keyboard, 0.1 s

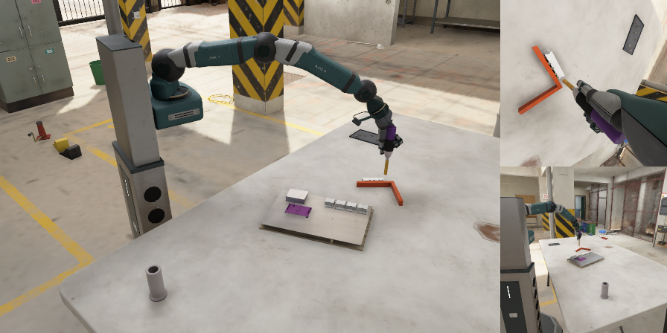R 492 652 1290, 53 53 -66, 31 61 73, 0, tips 71 93 78, 22 50 86, 5 42 73. Base. Camera 815, -2 48 88, 100 4 0

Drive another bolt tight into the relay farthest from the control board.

-
